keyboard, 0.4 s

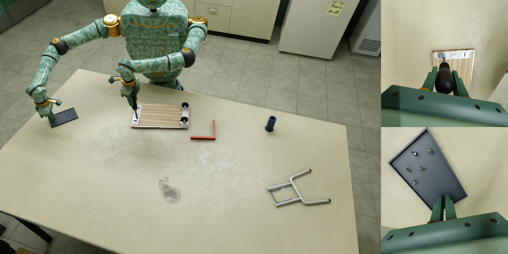R -765 1078 976, -1 100 0, 19 0 -98, 7. L -292 936 976, -1 100 1, 30 0 95, 34. Base. Camera 1854, 0 76 65, 100 -1 0

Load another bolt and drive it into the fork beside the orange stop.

L> d2 f2 s1 x10
